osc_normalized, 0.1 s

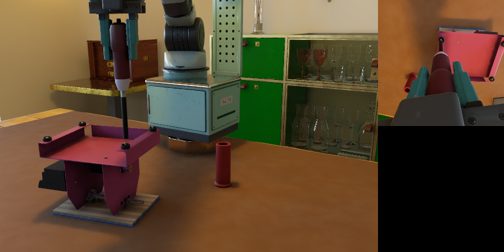R 533 202 365, 0 0 -100, 51 -86 0, 36. Camera 1062 734 417, -79 -56 -26, -57 82 -2

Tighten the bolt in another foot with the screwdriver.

[0.003, -0.002, -0.008, 0.000, 0.000, 0.000, 0.43]
